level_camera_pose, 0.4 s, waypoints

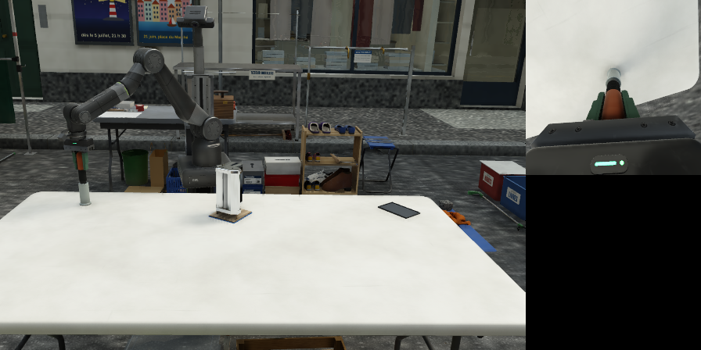R -738 593 1887, 2 100 0, -97 2 26, 29. Base. Camera 1518, 1 31 95, 100 -2 0
R316648722502600500403502526029 B500500500

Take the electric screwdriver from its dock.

R315635722501600500403501526000
